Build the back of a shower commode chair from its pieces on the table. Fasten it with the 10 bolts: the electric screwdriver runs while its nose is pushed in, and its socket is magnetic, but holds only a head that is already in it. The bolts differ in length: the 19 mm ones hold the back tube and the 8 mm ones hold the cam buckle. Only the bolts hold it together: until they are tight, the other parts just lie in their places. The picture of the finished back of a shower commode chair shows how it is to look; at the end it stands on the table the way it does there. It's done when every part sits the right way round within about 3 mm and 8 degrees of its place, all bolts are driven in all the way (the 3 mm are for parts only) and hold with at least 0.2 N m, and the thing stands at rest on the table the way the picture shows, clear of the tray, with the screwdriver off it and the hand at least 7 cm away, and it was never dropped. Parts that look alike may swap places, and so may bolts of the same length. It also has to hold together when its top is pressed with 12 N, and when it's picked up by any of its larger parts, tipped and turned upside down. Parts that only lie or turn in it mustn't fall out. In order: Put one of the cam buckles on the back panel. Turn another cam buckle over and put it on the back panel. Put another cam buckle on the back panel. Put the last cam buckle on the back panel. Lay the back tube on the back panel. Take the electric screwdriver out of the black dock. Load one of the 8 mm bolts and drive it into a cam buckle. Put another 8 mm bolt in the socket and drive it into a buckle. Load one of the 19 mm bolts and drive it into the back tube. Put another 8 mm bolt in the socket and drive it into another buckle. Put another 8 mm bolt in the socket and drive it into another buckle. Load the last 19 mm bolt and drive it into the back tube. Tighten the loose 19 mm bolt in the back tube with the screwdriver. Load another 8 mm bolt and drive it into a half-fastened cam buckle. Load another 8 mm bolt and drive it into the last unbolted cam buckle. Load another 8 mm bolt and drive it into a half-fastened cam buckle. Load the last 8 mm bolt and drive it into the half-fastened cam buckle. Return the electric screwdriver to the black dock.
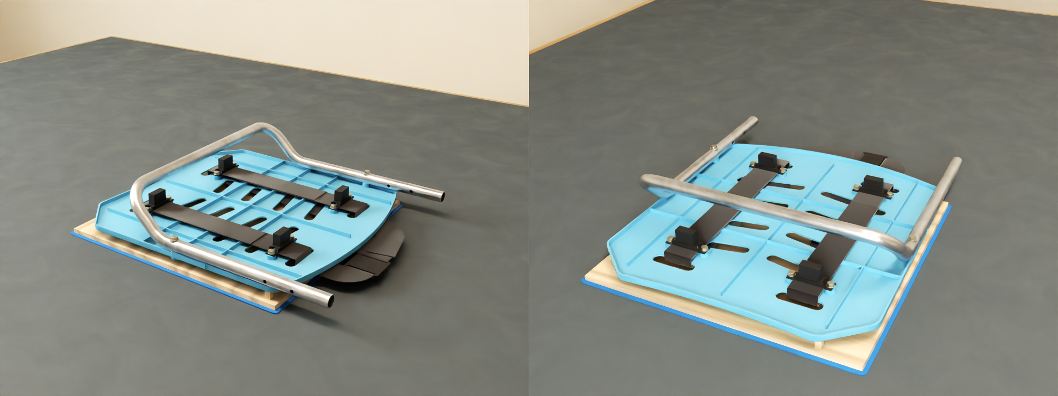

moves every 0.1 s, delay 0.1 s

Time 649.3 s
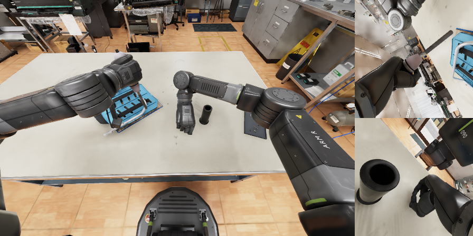C554 R510621322489599500512502401000t518540606i519553608m506545564r490542557l478541552e569564305 L454561347453532582413497451000t536437603i520465572m506466571r491470566l479472565e382557280

R499486496506521523500 L533500526498516491500
R498487495506522524500t501503498 L538505516498517489500m499489484
R498488495507522525500 L541509506499518489500
R497488495507522524500 L542512497499518489500
R497489495507521524500 L541513489499517491500e507513504
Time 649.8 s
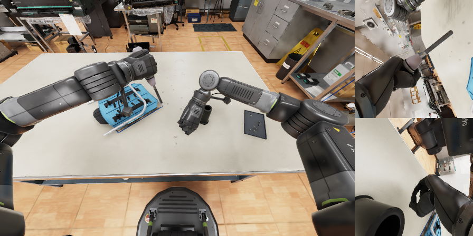C554 R507615321458588520476510403000t518540606i519553608m506545564r490542557l478541552e591568297 L470564357480539590404510474000t536437603i520465572m505466571r491470566l479472565e385561283

R496489495507521525500i501496498 L539515482498515492500
R496490495507522525500e537517464 L535516477499512493500
R496491495506520522500 L529517476499509494500
R497492495505517518500 L524517479499506496500
R498494497504511513500 L516516484499504498500m500489485
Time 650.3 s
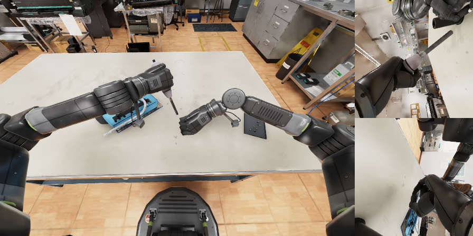C554 R504609321440566546442505418000t518540606i519552608m506545564r490542557l478541552e609576281 L487572349503541591402521494000t536437603i520465572m505466571r491470566l479472565e388569285

R499497498 L510514490
L505510494
L502504497
hold
hold
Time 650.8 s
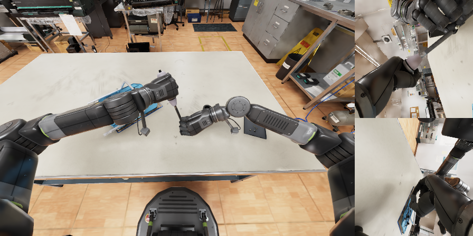C554 R504608320438559552436502423000t518540606i519552608m506545564r490542557l478541552e613578276 L491577345506541591403522496000t536437603i520465572m505466571r492470567l479472565e391575285

hold
Lr499485489
Lm501489484
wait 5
Lm500489484r498486488
hold
hold
Ll498488482
hold
Lm499489485
L500499498
L500501497i501490483
L501503496500499500500l499488481
L501504496
R500498499 L502503497
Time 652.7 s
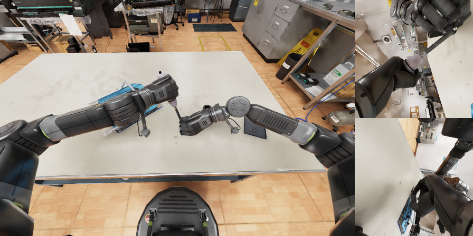C554 R504608320438559552437502423000t518540606i519552608m506545564r490542557l478541552e613578276 L491579344505541591403522495000t536437603i519465572m505466571r491470566l478472565e391576285

L501502498
L501501498m500489484
L501501498l500488481
L501500498
hold
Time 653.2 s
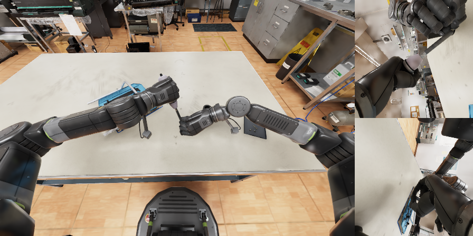C554 R504608320438559552437502423000t519540606i519552608m506545564r490542557l478541552e613578276 L492580344505541591403522495000t536437603i519465572m505466571r491470566l479472565e392577285

Rt499504498
hold
hold
Rt500503498 Lm501489484
hold
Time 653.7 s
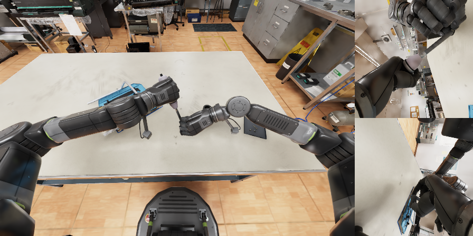C554 R504608320438559552437502423000t518540606i519552608m506545564r490542557l478541552e613578276 L492580344505541591403522496000t536437603i519465572m505466571r491470566l479472565e392577285

Li502490483
hold
Lr498486488
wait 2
Rt500508496i501493496m500500501r500500501 Lm500489485
Rt502515491i503487491l500500501
Rt503521485i505481485 L500500499499501499500
Rm500500499r500501499l500500499 L500504501497501499500
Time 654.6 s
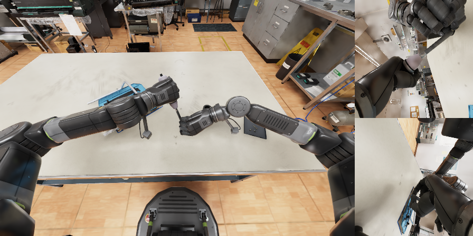C554 R504608320438559552437502423000t518540606i519552608m506544565r490542558l478541553e613578276 L492580344505541591403522495000t536437603i520465572m506466571r491470566l479472565e392577285

Rr499501498l500501498 L500508503495501498500l499488481
Rm500501498 L501511503493502498500
L502511501494502498500
Rr500500499 L502509499m499489484
L503506497r498486489
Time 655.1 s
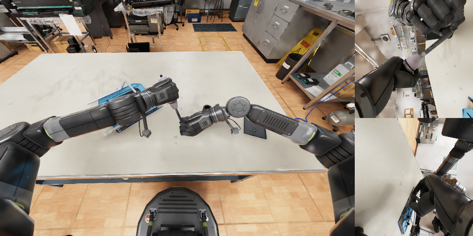C554 R504608320438559552437502423000t520540607i519552608m506545563r489543557l478542551e613579276 L492584346509548588403525496000t536437603i520465572m506466571r491470566l479472565e391577284

Ri505481484 L503504496
hold
L501502497
Ri505481485
Ri504482487 Lm500489484
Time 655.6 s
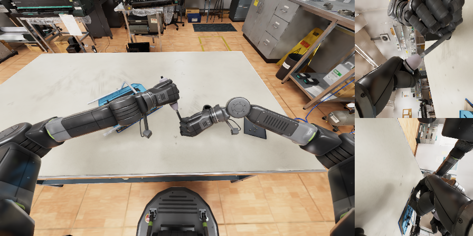C554 R504609320438559552437502423000t520543606i519551607m506545563r490543556l478542551e613579276 L492585346509549587403525496000t536437603i520465572m505466571r491470567l479472565e391578284

R498497501t500518487
Rt500516489i503485489
Rt499512492i502489492m500499501r500500501l501499501 Lm501489484
R499496502t499510493i502491493m500500502
Rt498506496i501495496m500499504r500499502l501498502 L500496498r499486488
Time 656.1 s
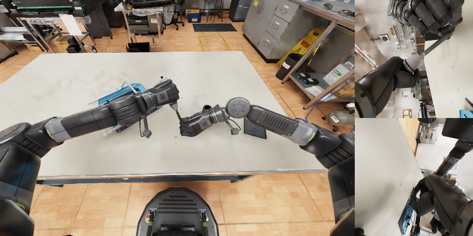C554 R504609320438559552437502423000t521543606i520550608m506545563r490543557l478541551e613579276 L492585346509548587403525496000t536437603i520465572m505466571r491470567l479472565e391577284

Rt497498499i499503499m500498507r500498506l501499505 L499492499
Rt497493500i499507500m500499504r500499504l500499504 L498489499501499500500
Ri499507501m500500506 L498488498502499501500
Rm500500505r500500502l500500502 L497487498503498501500e499493502
Rm500499503 L495486498502495502500
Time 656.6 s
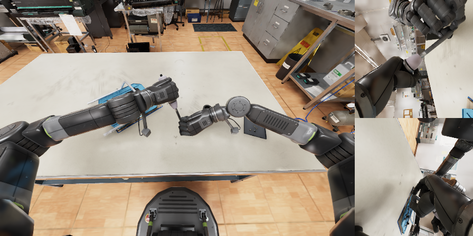C554 R504608321438559552436502423000t518537606i519557608m506543572r490541562l478540556e613578276 L492582346508547588403524496000t536437603i520465572m506466571r491470566l479472565e391575285

Rm500500502r500500502l500500502 L492486497500490505500
Rr500500502l500500502 L490484496498484507500
Rr500500502 L489482495498481509500
L489481493498479509500m500489485
Rr500499501 L489481493497479509500
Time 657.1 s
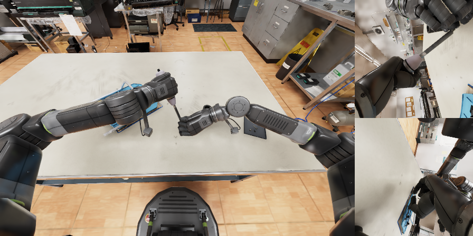C554 R504608321438559552437502423000t518536606i519558608m506543574r490541565l478540559e613578276 L487576345486547587404515476000t536437603i520465572m506466571r491470566l479472565e397571291

L490483493497480507500
L493488495498487505500i502490484
hold
L498498498499498501500
hold
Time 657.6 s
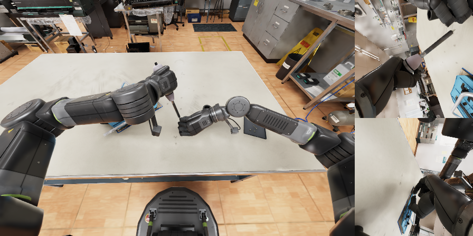C554 R504608321438559552437502423000t518536606i519558608m506543574r490540566l478540559e613578276 L483571342464546581410506456000t536437603i520465572m506466571r491470566l479472565e404567297

hold
L500498499m499489485
hold
Lr498486489
hold
hold
hold
hold
hold
Li501490483m500489484r498486488
hold
hold
Li502490483
hold
hold
hold
hold
hold
hold
Lm501489484
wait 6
Lm500489484
hold
hold
hold
hold
Lm499489485r499486489
hold
hold
hold
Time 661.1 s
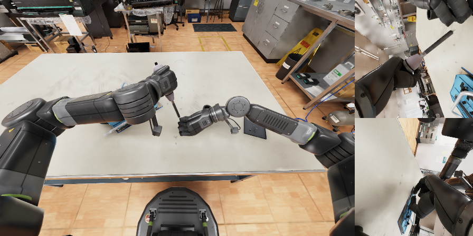C554 R504608321438559552437502423000t518536606i519558608m506543574r490540566l478540559e613578276 L483571342463546580410505456000t536437603i520465572m505466571r491470566l479472565e405567297

hold
hold
hold
Lm500489484r498486488
hold
hold
Ll499488482
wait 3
L496497505
L489494515500499501500
R505495499499500499500 L480490529501497502500
R514488500498500497500 L473486539502496503500e485488494
R527478501496499494500 L469484546503495504500
R538471502494498492500 L467483547503495505500
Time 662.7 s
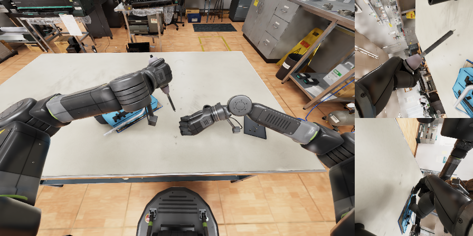C554 R506607321439561551436502423000t518536606i519558608m506543574r490540566l478540559e614577276 L476568352459544580412504453000t536437603i520465572m505466571r491470566l479472565e401565296

R546467503493498490500e515471493 L464484544503494506500m501489484
R548468502492498489500 L459484540504493508500
R550472500491497488500 L453487534505491510500
R552479496490497487500 L449491529506490511500
R555487495490497486500e510481490 L447497526507489512500e488497491
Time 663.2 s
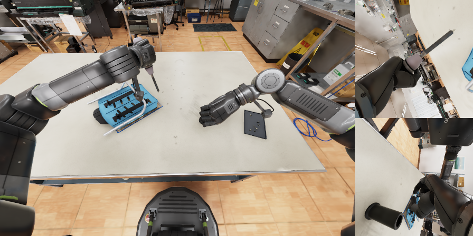C554 R527594321448574542439503420000t518536606i519558608m506543574r490540566l478540559e621565272 L458561372446534577418496443000t536437603i520465572m506466571r491470566l479472565e396560293

R557493495490497485500 L447503527507488512500
R556497498490497485500 L451510529506489511500m500489485
R556499502489497486500 L456517531504491509500
R555502507489497486500 L466521528503494507500
R555506510490497486500e496493507 L477525519502496504500
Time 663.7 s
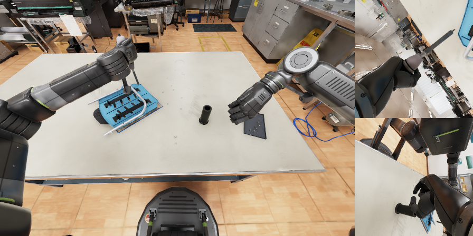C554 R557591320466591525444502417000t518536606i519558608m506543574r490540566l478540559e624559268 L432565388427513567431488428000t536437603i520465572m506466571r491470566l479471565e392562290

R551514512491497487500 L488527509502498502500
R547524514492498488500 L495528502m499489485l499488481
R542533515492498489500 L499524500
R539539516493498489500 L501519500
R536541517494498490500e485506519 L501512499e501503501
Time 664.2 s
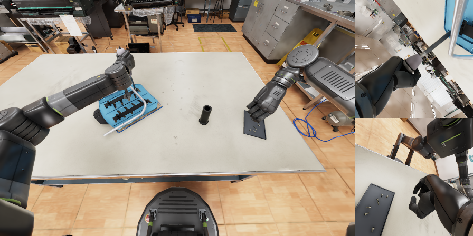C554 R578600325481598512448500415000t518536606i519558608m506543574r490540566l478540559e622559272 L427577392425509565434487426000t536437603i520465572m505466571r491470566l479472565e393568289

R534543516494498490500e483502521 Li501490482
R527537513495498492500
R516528507
R506518502 L499498499
hold
